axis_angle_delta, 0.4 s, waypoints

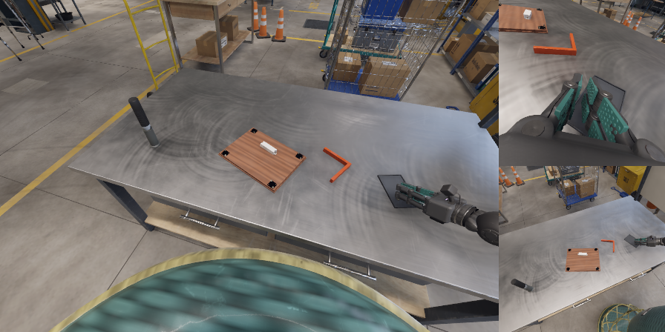R 604 -441 66, 71 51 -49, 55 -83 -8, 12. Camera 125 13 663, 63 12 -77, 19 -98 0

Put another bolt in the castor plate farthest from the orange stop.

position: -0.4 -2.2 -1.7; rotation: -0.71 -0.29 0.64 6.2
